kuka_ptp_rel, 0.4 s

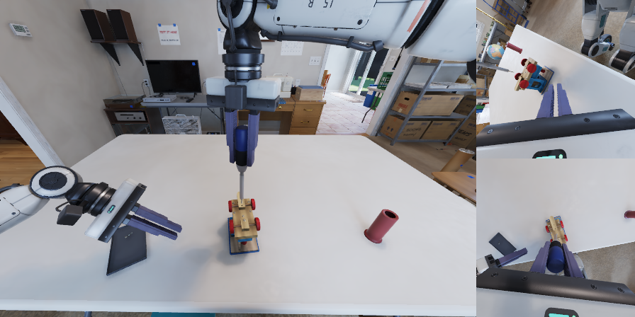R joints 127 6 -104 67 -52 97 79, 468 -9 298, -1 0 -100, -35 -94 1, 30. L joints 41 66 -40 112 114 -70 73, 405 166 111, 1 -75 -66, -65 50 -58, 9. Torso joints 266. Base. Camera 159 0 496, 84 0 -54, 0 -100 0

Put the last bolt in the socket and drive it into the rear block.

R: PTP_REL {A1 -2.39, A2 -0.21, A3 -1.13, A4 -0.56, A5 -1.60, A6 -1.88, A7 -1.09}
R: GRIP(0.0)
L: PTP_REL {A1 8.04, A2 -3.60, A3 -2.93, A4 -4.40, A5 -13.03, A6 -14.30, A7 -19.95}
L: GRIP(9.4)
